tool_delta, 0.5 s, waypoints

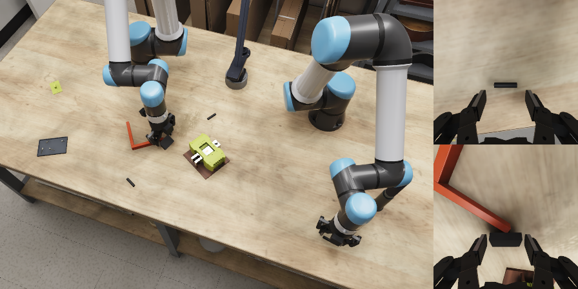R -223 1174 724, 0 100 0, 62 0 78, 60. L 376 1169 324, 0 100 0, 86 0 -52, 62. Camera 1221, -1 86 51, 100 1 0

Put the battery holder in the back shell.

R501501501500500500484 L500501500
